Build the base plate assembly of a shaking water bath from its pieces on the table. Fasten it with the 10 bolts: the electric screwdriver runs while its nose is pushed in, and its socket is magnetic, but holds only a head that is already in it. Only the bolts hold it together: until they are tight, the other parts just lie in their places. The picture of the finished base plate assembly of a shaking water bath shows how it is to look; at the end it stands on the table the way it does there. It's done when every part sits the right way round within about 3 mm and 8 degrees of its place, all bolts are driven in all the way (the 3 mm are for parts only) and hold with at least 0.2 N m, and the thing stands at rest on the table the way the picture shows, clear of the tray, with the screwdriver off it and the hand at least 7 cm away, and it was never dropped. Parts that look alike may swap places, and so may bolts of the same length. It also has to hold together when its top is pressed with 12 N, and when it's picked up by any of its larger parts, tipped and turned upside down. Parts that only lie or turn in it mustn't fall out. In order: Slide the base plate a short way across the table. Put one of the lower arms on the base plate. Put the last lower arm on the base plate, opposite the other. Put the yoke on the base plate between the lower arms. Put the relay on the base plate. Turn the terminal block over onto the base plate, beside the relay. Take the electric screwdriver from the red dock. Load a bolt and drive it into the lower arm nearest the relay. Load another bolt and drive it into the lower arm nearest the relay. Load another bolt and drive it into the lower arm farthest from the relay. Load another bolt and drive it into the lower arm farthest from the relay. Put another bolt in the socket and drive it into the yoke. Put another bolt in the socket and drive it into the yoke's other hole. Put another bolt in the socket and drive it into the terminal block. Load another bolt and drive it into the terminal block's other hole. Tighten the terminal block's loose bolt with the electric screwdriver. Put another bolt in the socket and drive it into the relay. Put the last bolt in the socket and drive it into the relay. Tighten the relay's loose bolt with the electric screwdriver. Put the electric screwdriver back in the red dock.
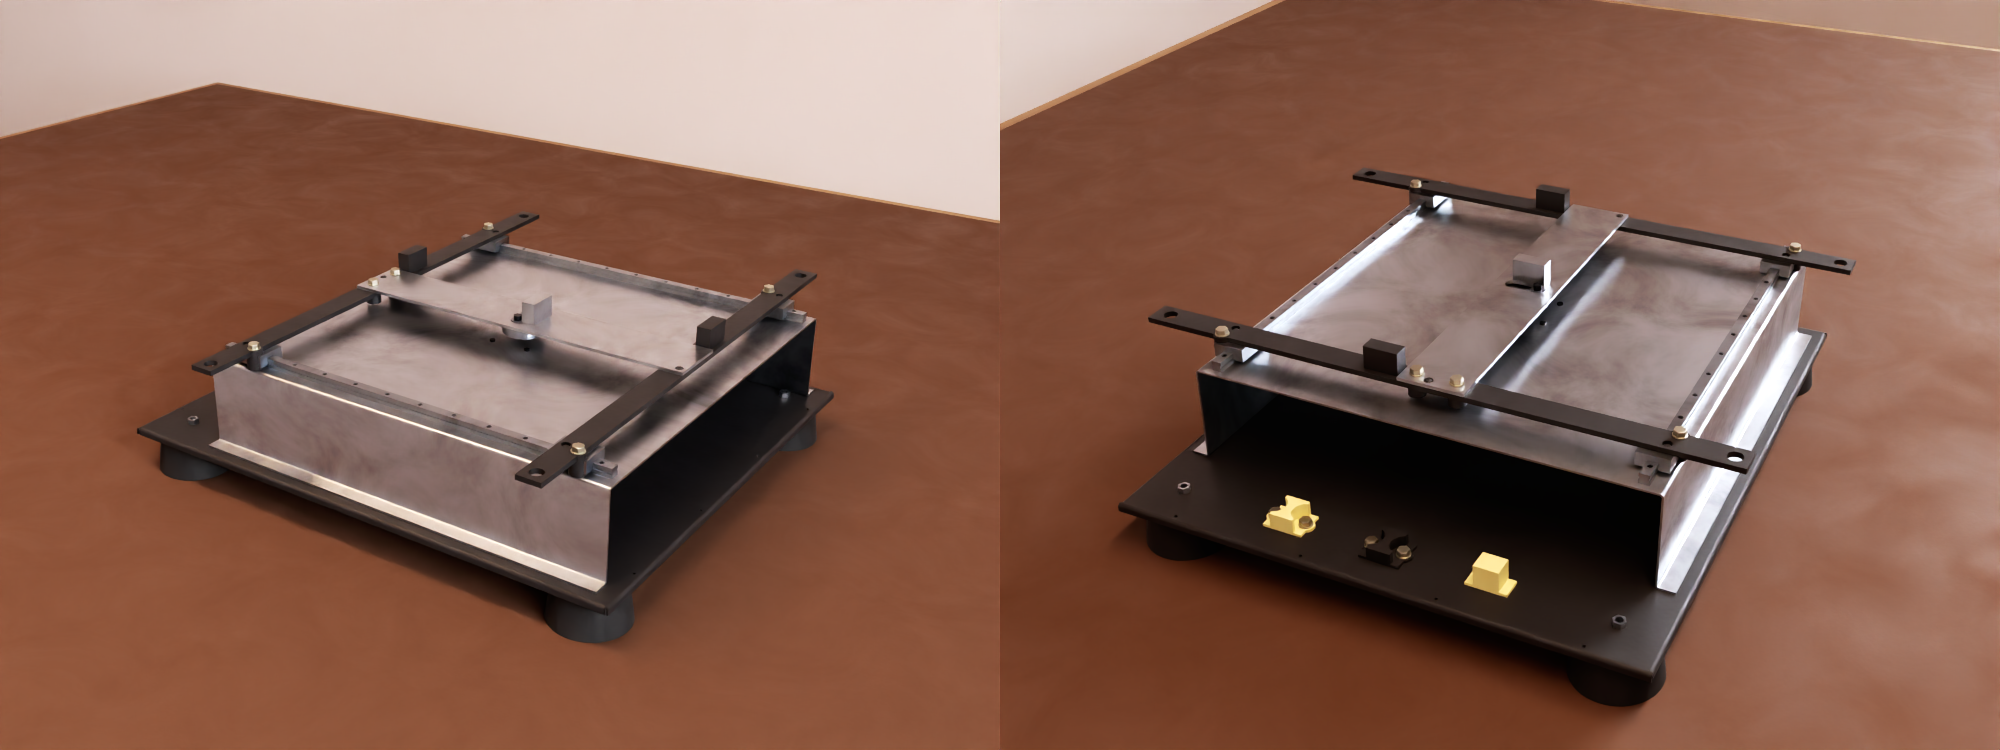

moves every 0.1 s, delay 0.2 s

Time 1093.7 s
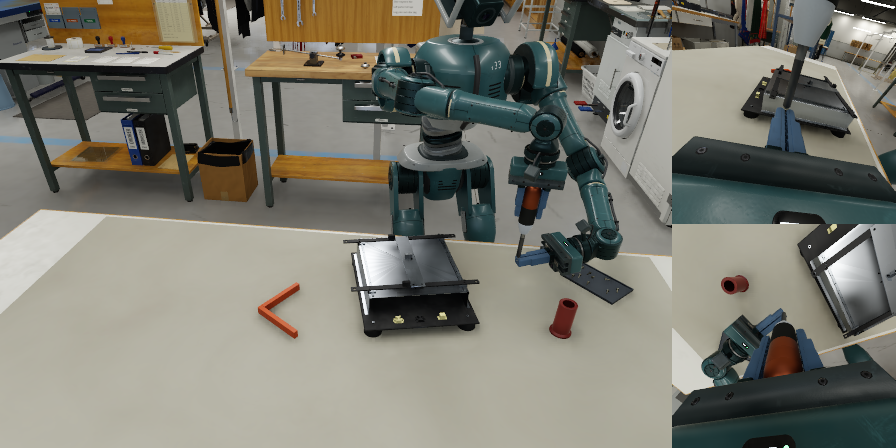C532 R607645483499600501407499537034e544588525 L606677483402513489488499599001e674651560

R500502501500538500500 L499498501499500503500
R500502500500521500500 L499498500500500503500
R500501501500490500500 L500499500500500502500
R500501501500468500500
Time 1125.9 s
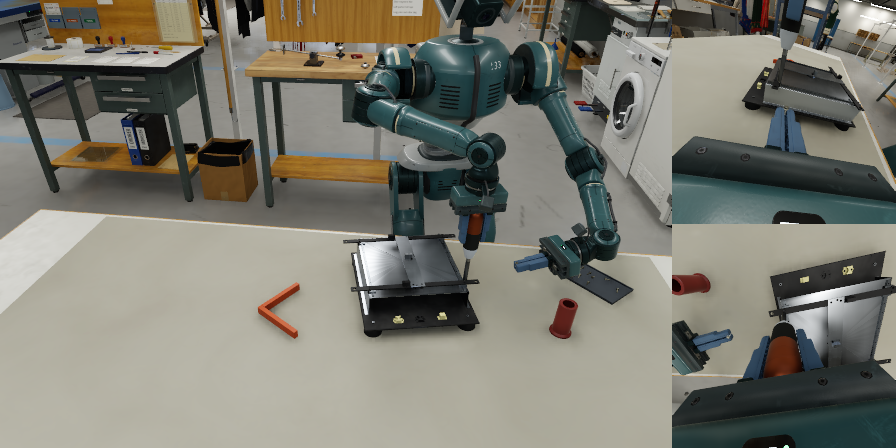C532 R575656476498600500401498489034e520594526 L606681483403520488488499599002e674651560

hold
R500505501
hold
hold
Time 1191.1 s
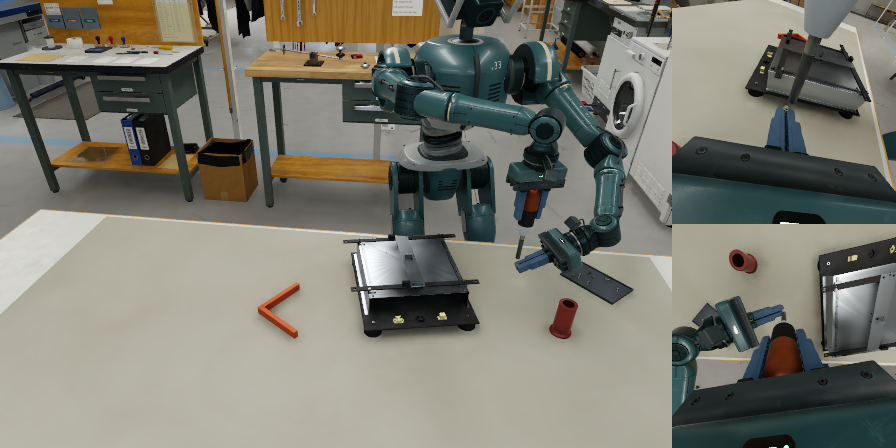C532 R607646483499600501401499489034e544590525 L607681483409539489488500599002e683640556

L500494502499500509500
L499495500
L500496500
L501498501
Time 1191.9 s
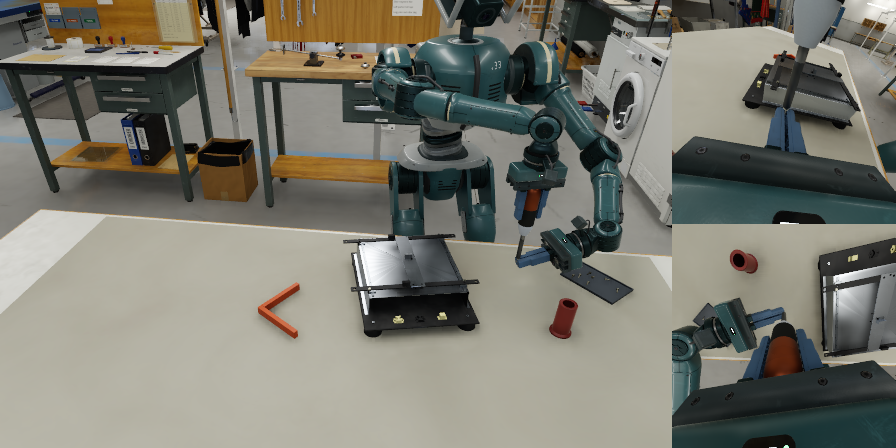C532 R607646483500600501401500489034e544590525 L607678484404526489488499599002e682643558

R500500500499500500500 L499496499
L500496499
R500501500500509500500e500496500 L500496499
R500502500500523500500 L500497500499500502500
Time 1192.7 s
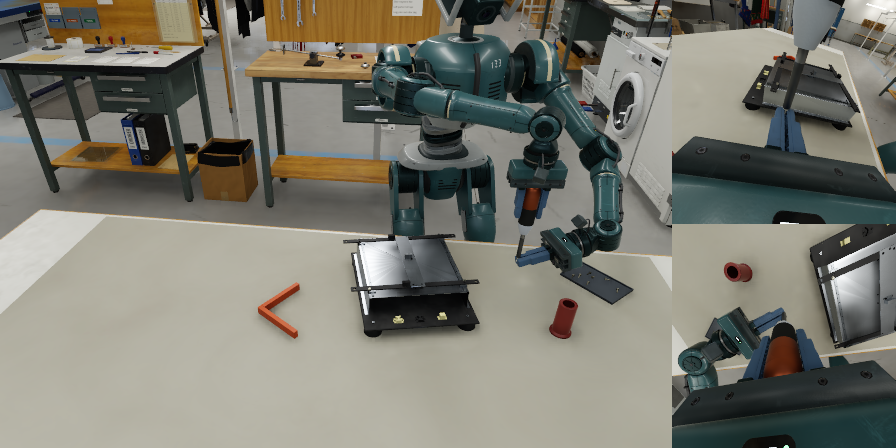C532 R607646483500600501403499523034e544588525 L606677483404524489488499599002e681643558

R500502501501539500500 L499498500499500508500e493512503
R500501501501538500500 L499499500499500507500
R500501501501520500500 L499499500499500506500
R501500501500490500500
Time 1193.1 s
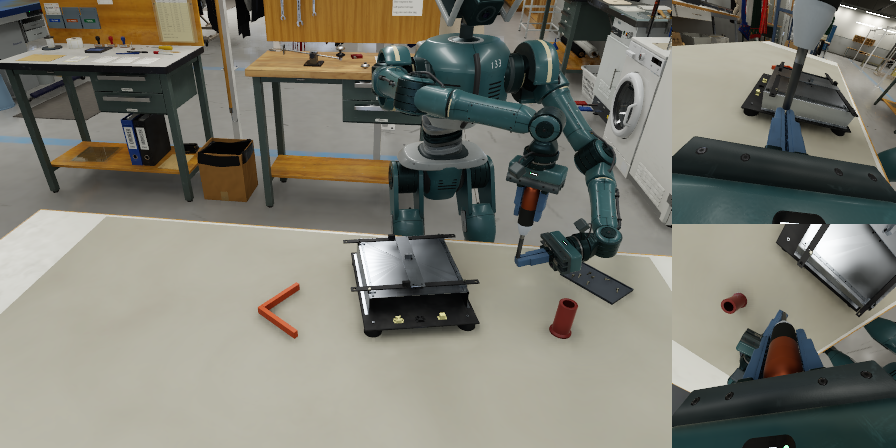C532 R607646483500600502430499571034e544588525 L606677483402515488488499599002e678647559

R501501502500467499500
R500501501500459499500
R500501501501458499500
R500501501501458500500
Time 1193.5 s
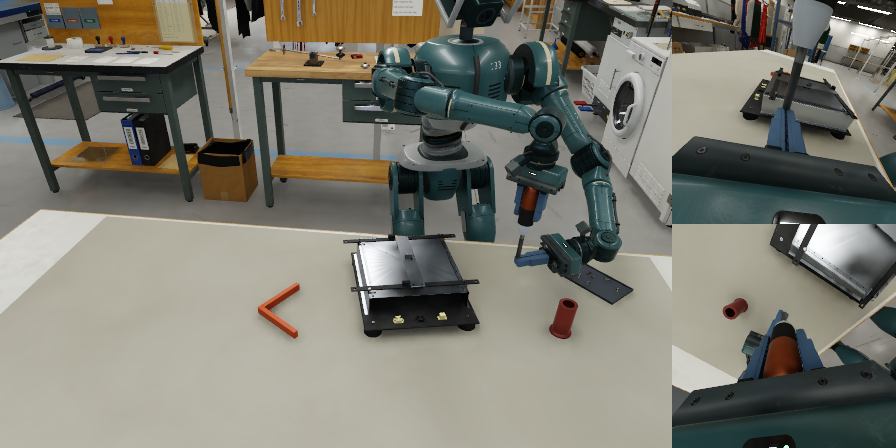C532 R607646483499600501419499558034e544588525 L606677483401511488488499599001e677648559

R500501501500457500500
R500501501500456499500
R500500501501469499500
R500500501501492500500
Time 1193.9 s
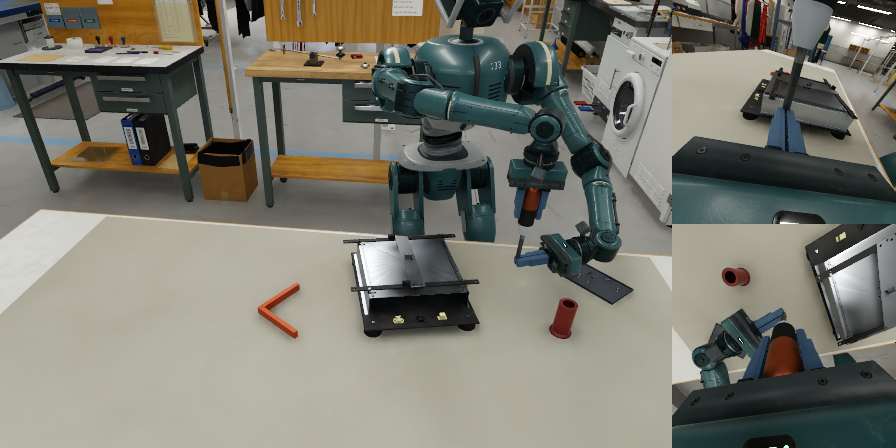C532 R607646483499600500400499501034e544590525 L606677483401511488488499599001e677648559

R500500501501506500500
R500500501501506500500
hold
hold
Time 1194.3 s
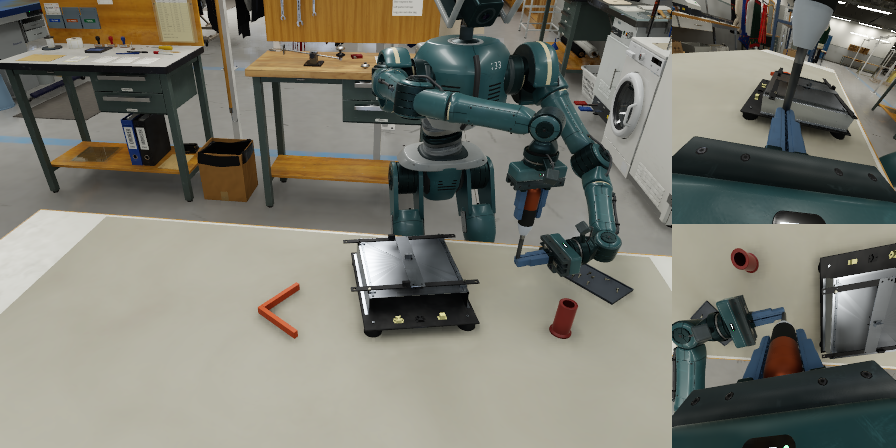C532 R607646483499600500401499488034e544590525 L606677483401511489488499599001e677648559

hold
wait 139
L500501500500500500514
L500501500500500500508
R500500500
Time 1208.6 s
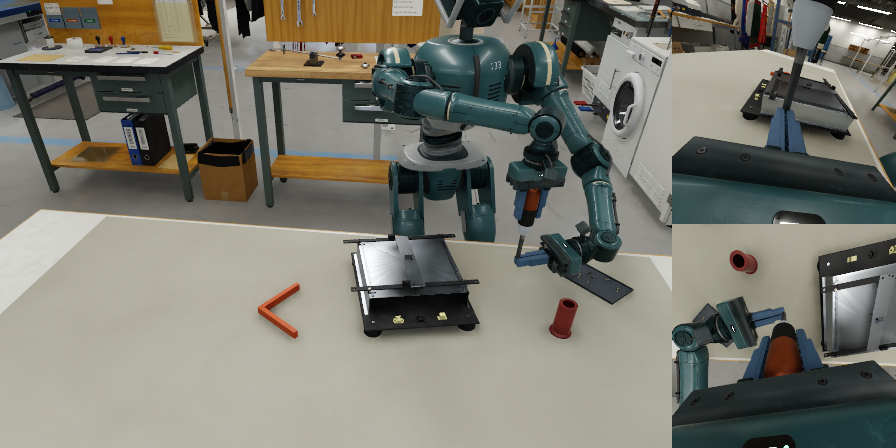C532 R607646483499600501401499489034e544590525 L606677483401511488488499599006e677648559

hold
hold
L501501501
L502502501
R500498500 L508502501498500499500
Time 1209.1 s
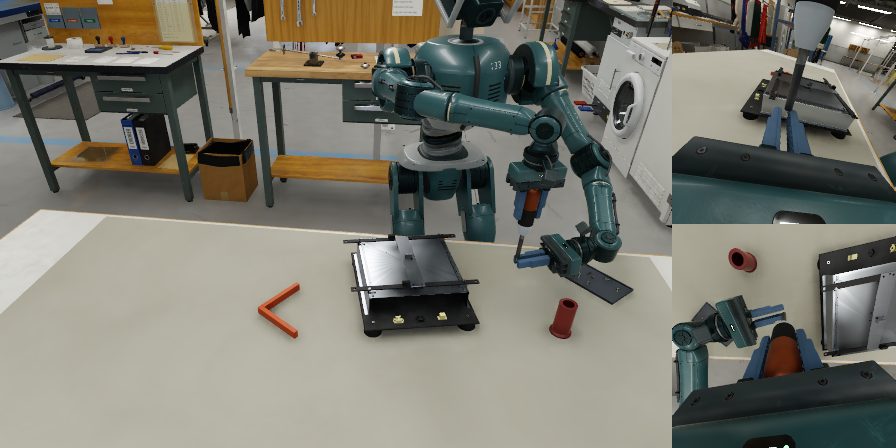C532 R607646483499600502401499489034e544590525 L606678483401511488488499599009e677648559

R499496500 L514502502496500497500
R498493501 L521503503489502493500
R496491502e494491501 L526505504482503489500
R487490505 L528506505474505484500
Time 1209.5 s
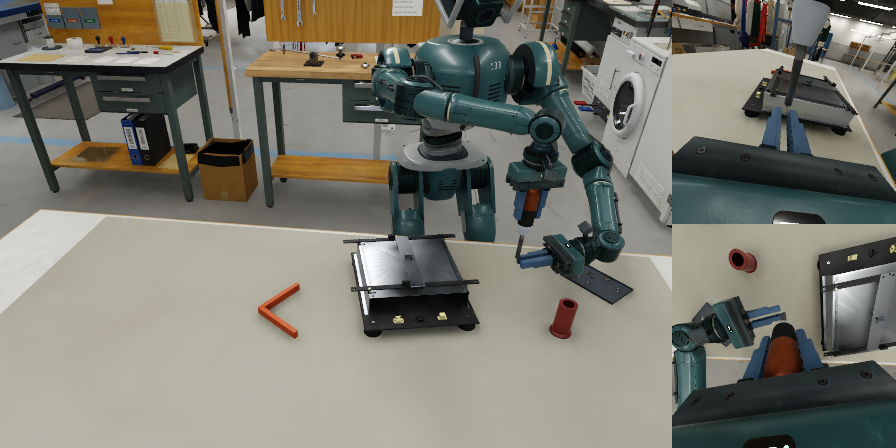C532 R607646483499600501401499489034e543590525 L610678484402513488489504599010e680647560

R477491510 L527507507470507481500
R466494515 L525508507468510479500
R457496517 L524508506468512479500
R450499519 L522508505468514479500
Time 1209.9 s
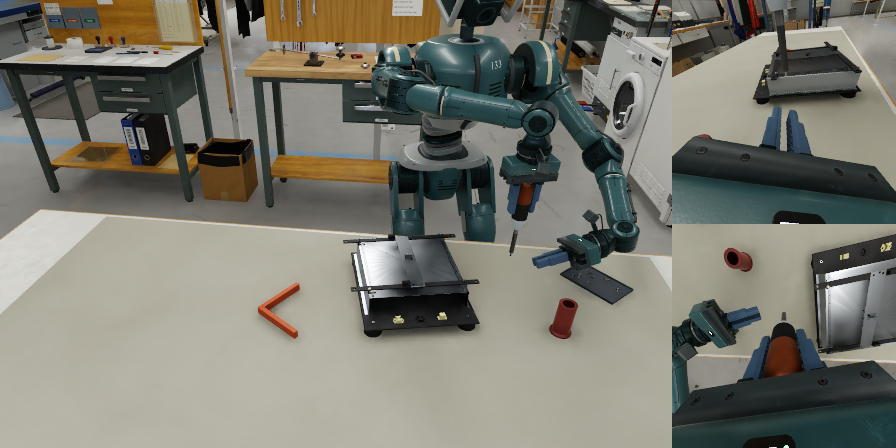C532 R600642486499600501401499489034e532586525 L621681486406531488502542591010e690644564

R448501519 L521508505469516479500
R448501519 L521507505471518478500
R449500518 L520507505472520478500
R449500519 L520507504473522479500e512486501
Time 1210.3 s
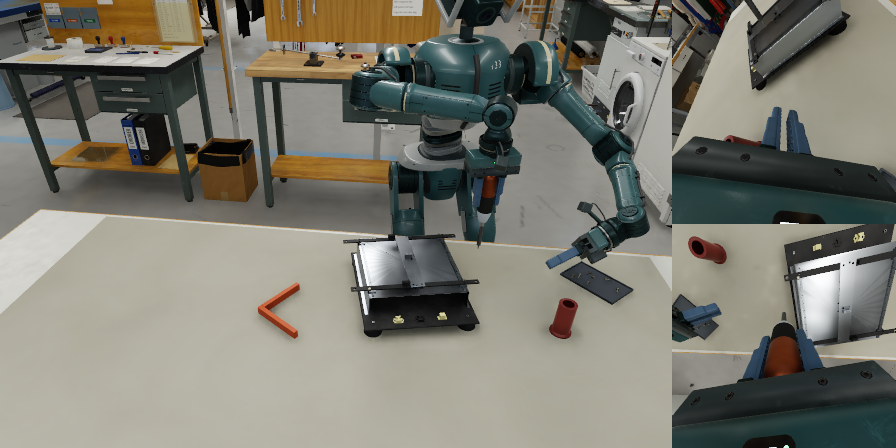C532 R580643494500600501401500489034e510586530 L630685488416553487536572560010e696640566

R450501519 L521507504475523479500
R449502519 L522506504477525478500
R446503519 L520506505478527478500
R445503518500500500500e457505537 L520507506480528479500
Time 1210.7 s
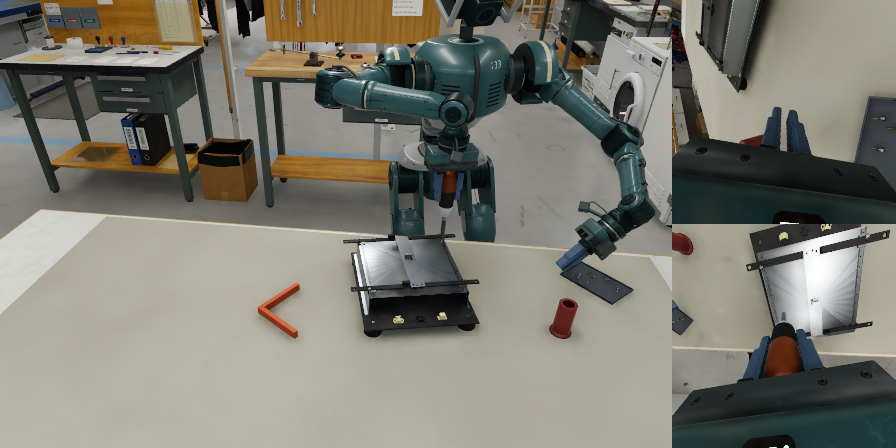C532 R559643502500600501401500489034e490587540 L639688490432572487570570514010e701635567

R447503517 L521507506481529479500
R450502517 L523507506484530479500
R450504518 L523508505486531478500
R452505516 L523511504488532479500
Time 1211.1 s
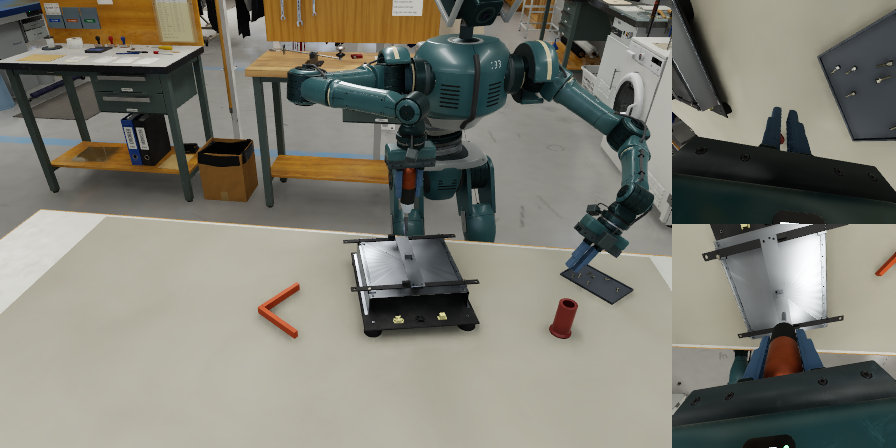C532 R537645510500600501401500489034e474590556 L648690492451586488583542465010e703631567

R457507515 L522515506490532480500
R467508512 L519518505492527483500
R476510509 L515519505495521487500
R486510506 L509516503497513492500
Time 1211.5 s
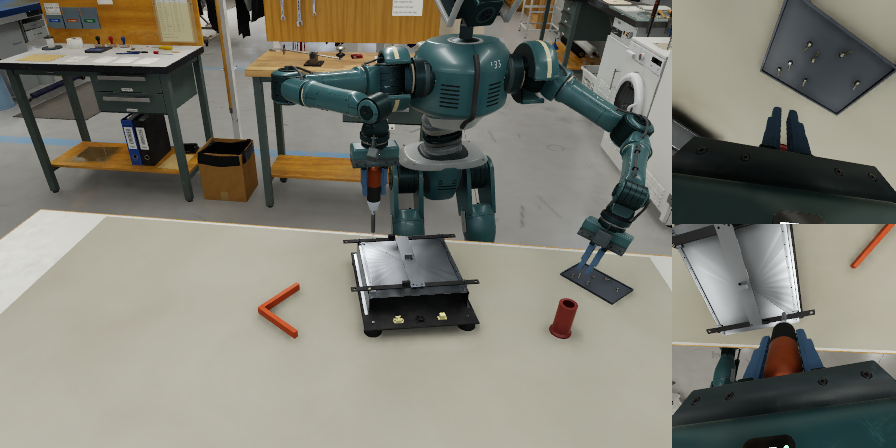C532 R520647516500600501401500489034e466594568 L656695494471595490569514429010e704629566

R494507503 L505511502499507496500e499499498
R499503501 L502505500
hold
L500500500
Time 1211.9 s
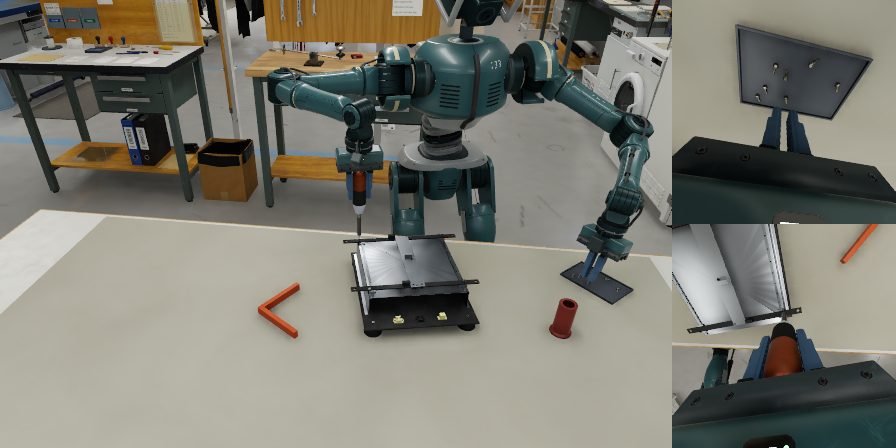C532 R513651518500600501401500489034e463597575 L660701495482598490553501415010e704629566

L500500500
hold
hold
hold
hold
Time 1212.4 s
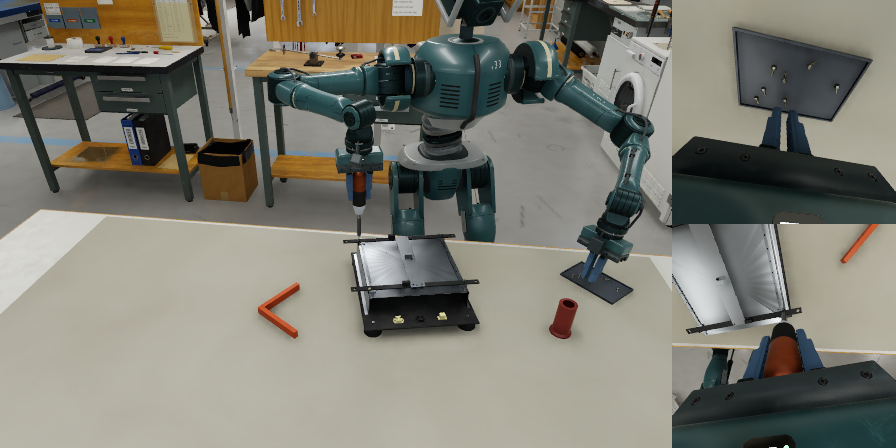C532 R513651518500600501401500489034e463597575 L661701495482598490553501415010e703629566

hold
hold
hold
hold
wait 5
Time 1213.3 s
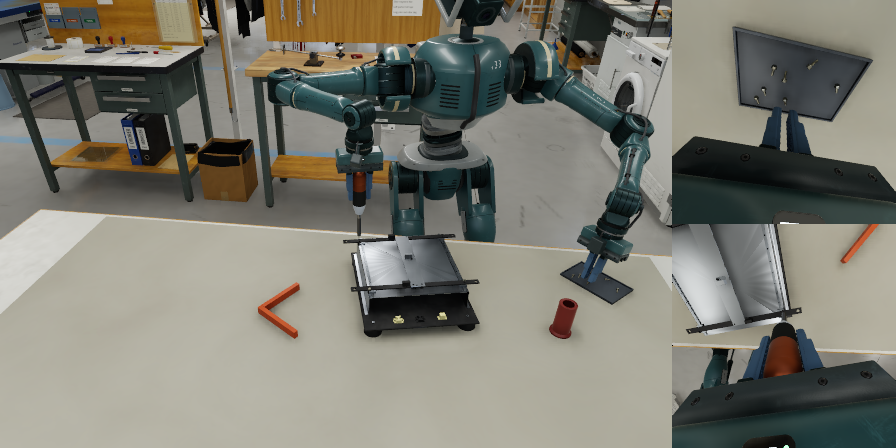C532 R513651518500600501401500489034e463597575 L661701495482598490553501415010e703629566

hold
hold
hold
hold
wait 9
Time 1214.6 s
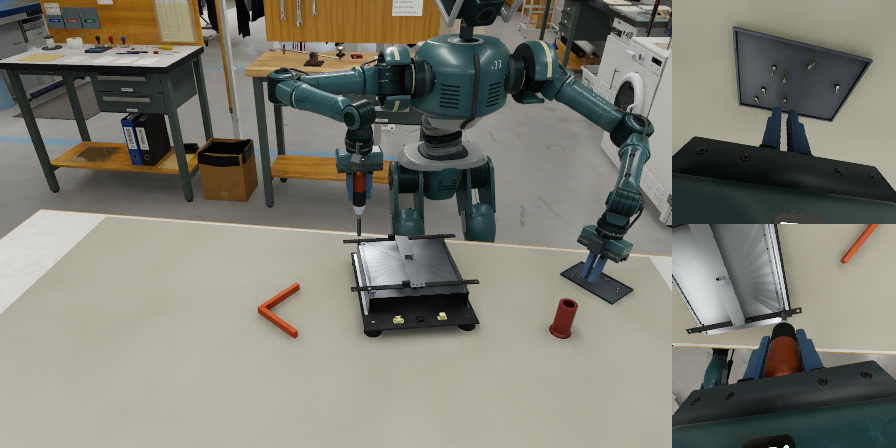C532 R513651518500600501401500489034e463597575 L661701495482598490553501415010e703629566

hold
hold
hold
hold
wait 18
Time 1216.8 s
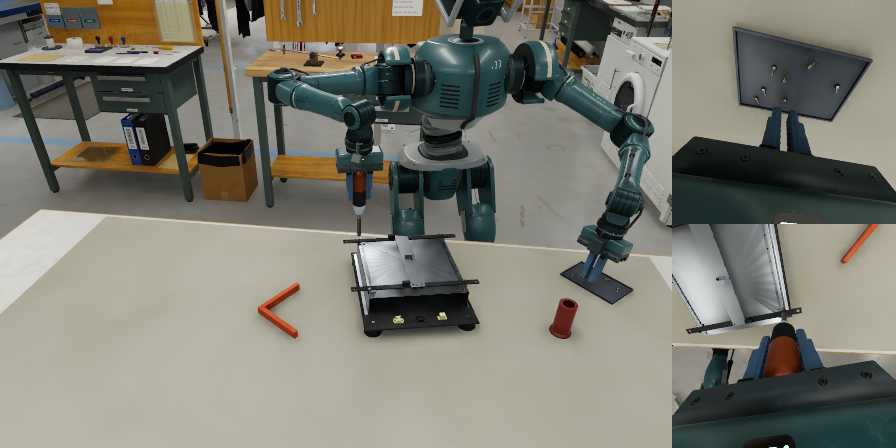C532 R513651518500600501401500489034e463597575 L661701495482598490553501415010e703629566

hold
hold
hold
hold
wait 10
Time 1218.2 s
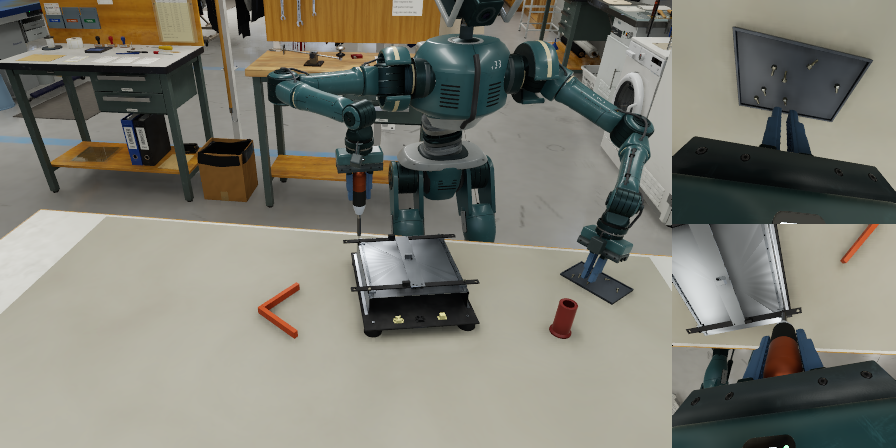C532 R513651518500600501401500489034e463597575 L661701495482598490553501415010e703629566

hold
hold
hold
hold
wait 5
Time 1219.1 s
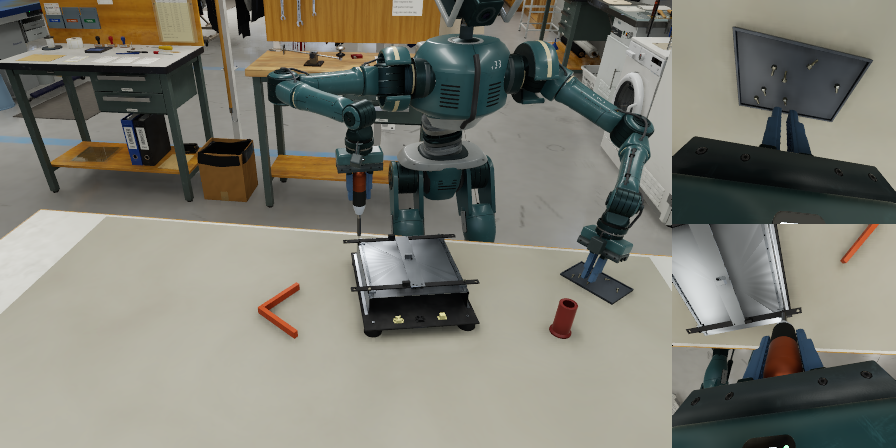C532 R513651518500600501401500489034e463597575 L661701495482598490553501415010e703629566

hold
hold
hold
hold
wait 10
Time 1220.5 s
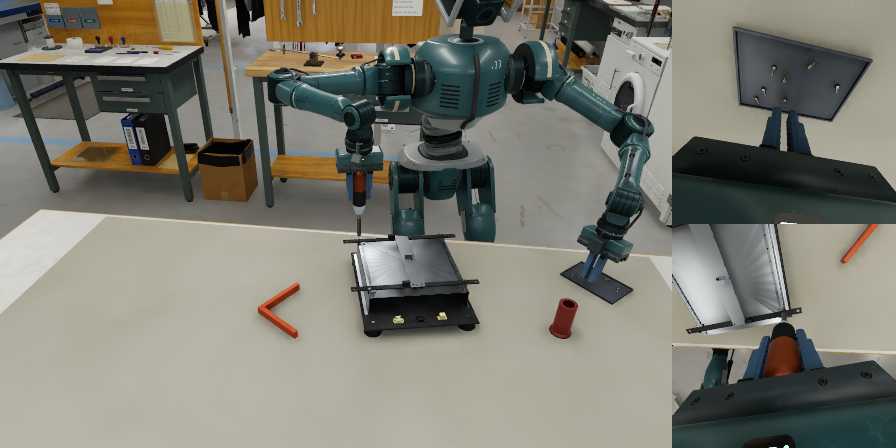C532 R513651518500600501401500489034e463597575 L661701495482598490553501415010e703629566

hold
R500500500 L500501500500498500500
R500501500 L500503500500496500500
R500503500 L500506500500494500500
R500504500 L500507500500492500500
R500504500 L500507500500494500500
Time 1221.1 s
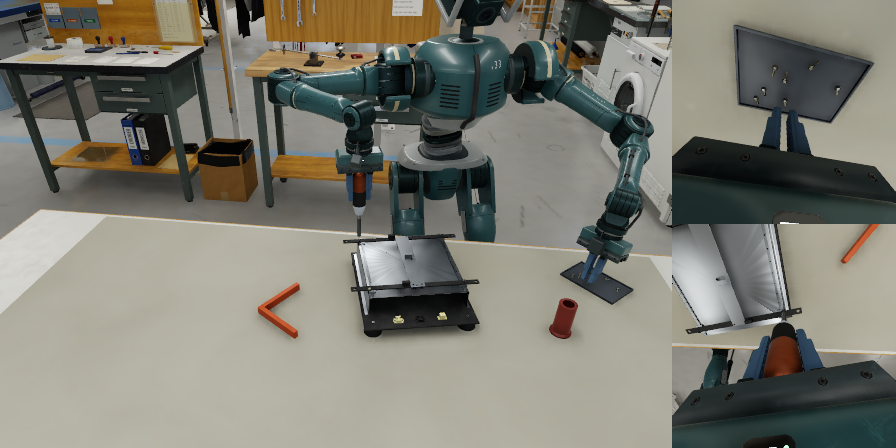C532 R513652518500600501401500489034e463597575 L661703495482598489557501418010e703630566

R500502500 L499506500500497500500
R501501500 L500505500
R501501500 L500504500
hold
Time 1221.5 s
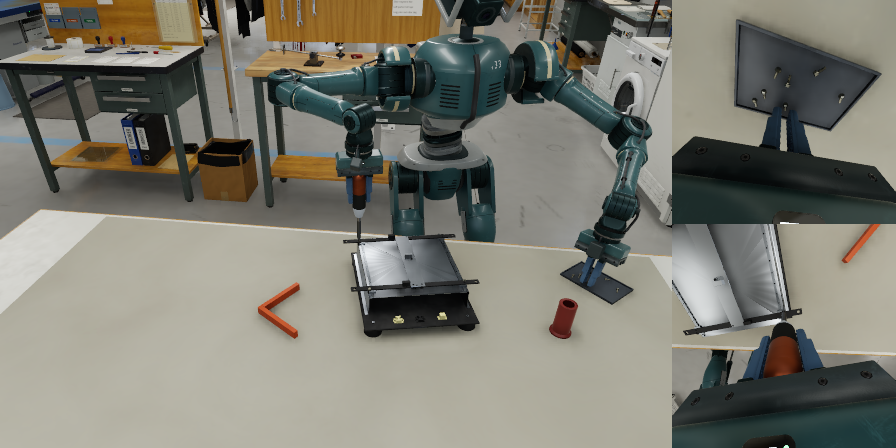C532 R513654518500600501401500489034e463597575 L661705495483598488562501421010e703631566

R501501500 L500501500
L500500500500500499490
hold
R500502500 L500500500500500500500
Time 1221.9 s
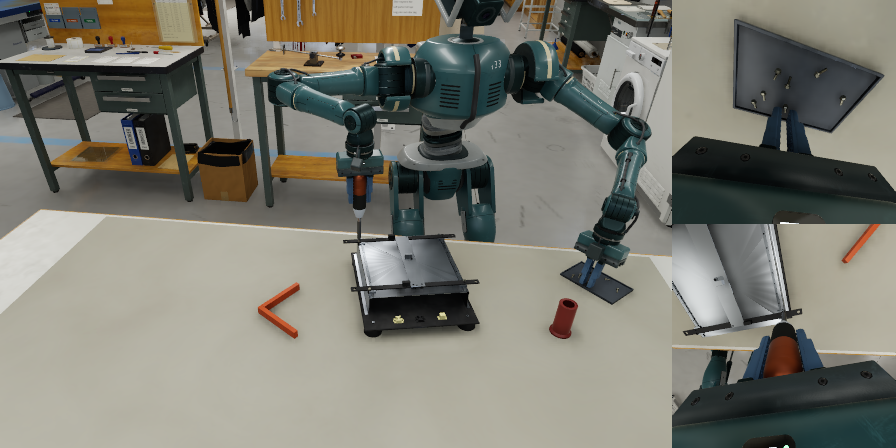C532 R513654518499600501401499489034e463597575 L661706495483598488562501421010e702631566

hold
hold
hold
hold
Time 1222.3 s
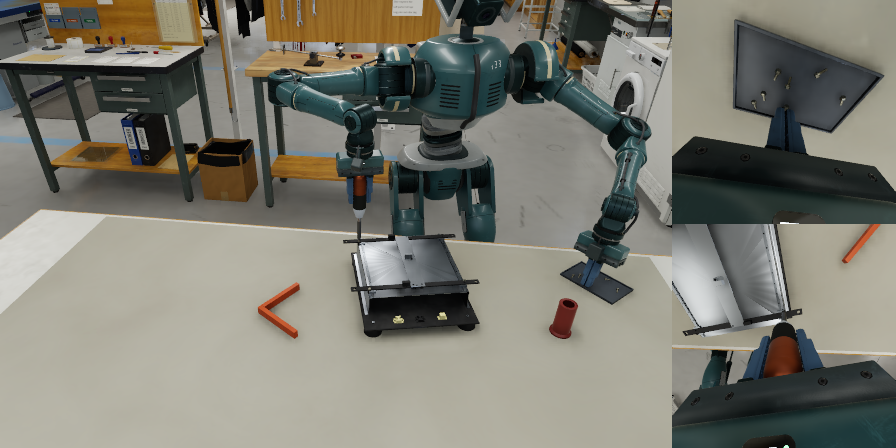C532 R513654518499600501401499489034e463597574 L661706495483598488562501421002e702631566

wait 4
R500500500
R500498501
hold
hold
R500499500
R500500500
hold
R500500501
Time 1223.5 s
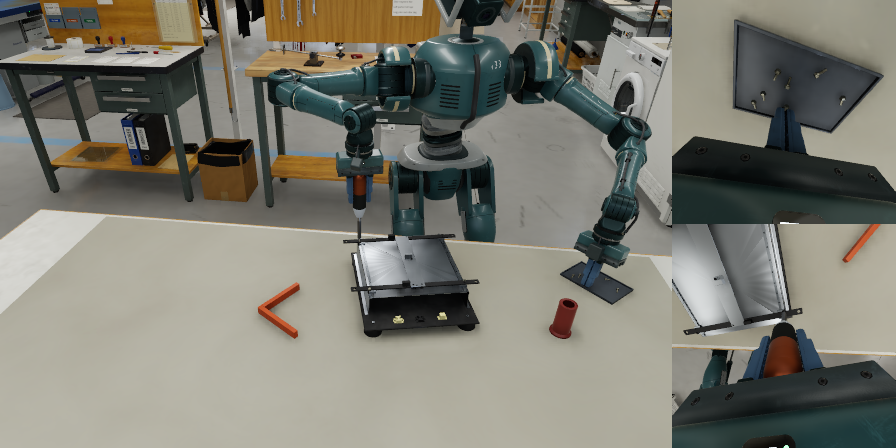C532 R513654519500600501401500489034e463597575 L661706495483598488562501421002e702631566

R500500501
hold
hold
hold
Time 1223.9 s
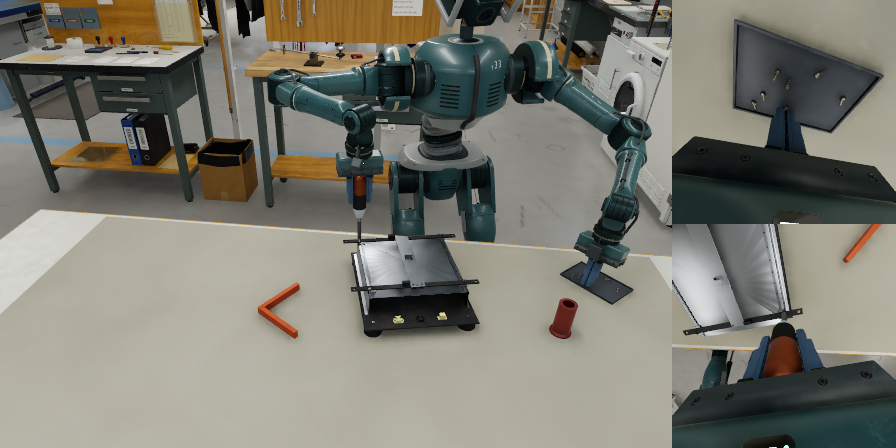C532 R513654519500600501401500489034e463597575 L661706495483598488562501421002e702631566

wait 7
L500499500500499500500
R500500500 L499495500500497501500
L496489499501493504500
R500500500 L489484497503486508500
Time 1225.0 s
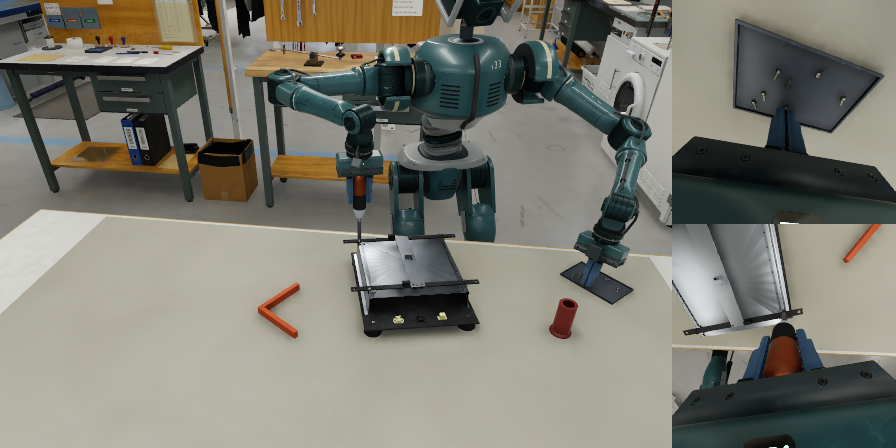C532 R513654519500600501401500489034e463597575 L660705495483598488563501422002e703631566

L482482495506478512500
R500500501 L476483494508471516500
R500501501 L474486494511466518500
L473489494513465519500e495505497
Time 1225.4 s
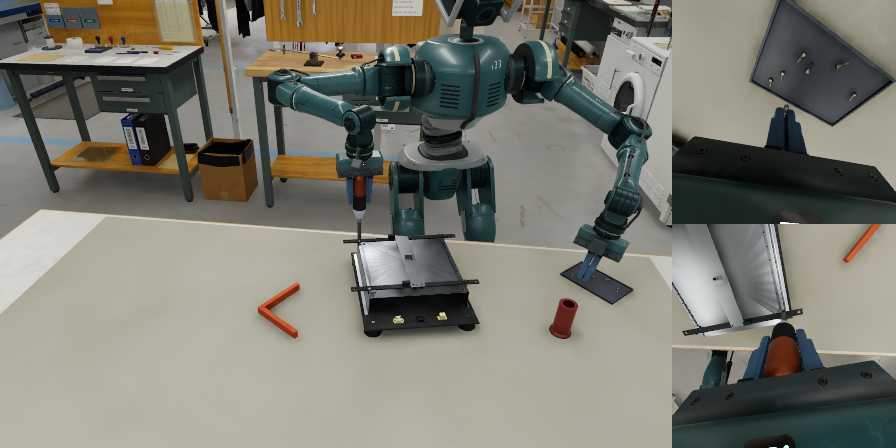C532 R513655519500600501401500489034e463597575 L654698493471595488581518444003e702631566

R500501501 L473490494515465520500
L475491493516466519500
R499502501 L476492493518467519500
R499504501 L476492493520469519500
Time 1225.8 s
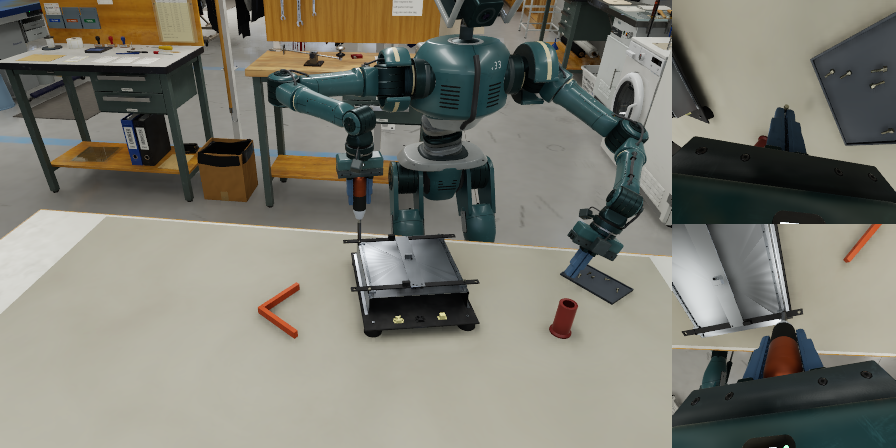C532 R513655519500600500401500489034e463598575 L643694491452587488588548495002e700634565

R499505500 L476493494522470519500
R500505500 L476492494523471519500
L477492495524472519500
R500504500 L476492495526473519500e490507497
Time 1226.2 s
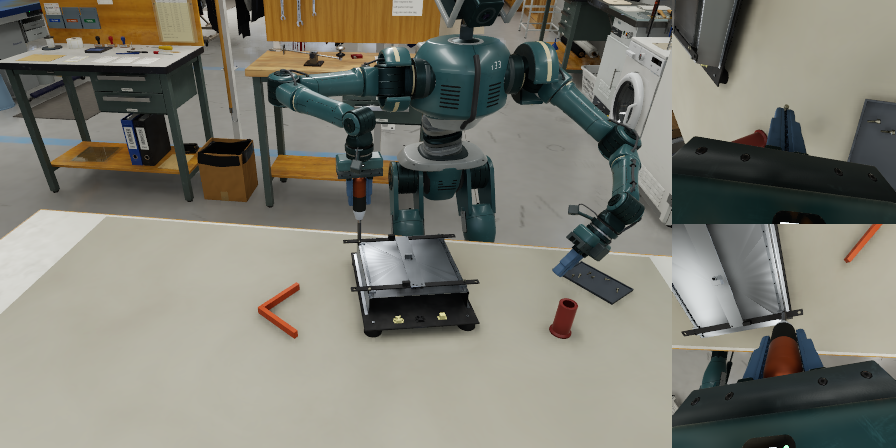C532 R513656519500600500401500489034e463598575 L633691488435575489563562547002e695638563

L476492495528475519500
L474491494530477519500
L473491494530478518500
R499504500 L472490494530480517500
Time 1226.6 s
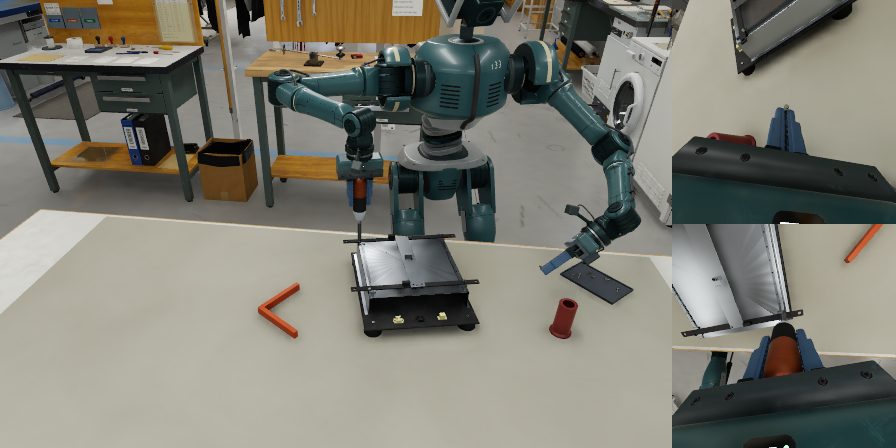C532 R513656519500600500401500489034e463598575 L623687486420559489522546586002e690641562

L472490494529483516500
R499504501 L474491495524487514500
L478493496517491510500
L485495497509495505500
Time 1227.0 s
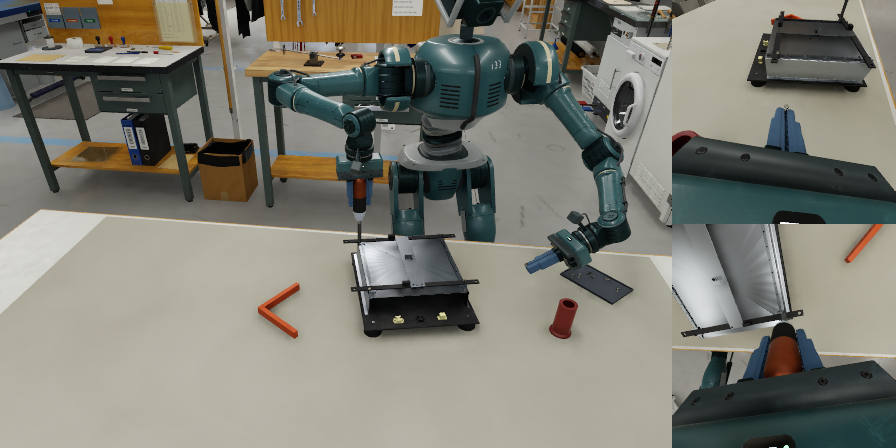C532 R513656519500600501401500489034e463598575 L611683484411545490493509599002e683644559

L492498498504498502500
hold
L499500500
R499504500 L500500500500500500500
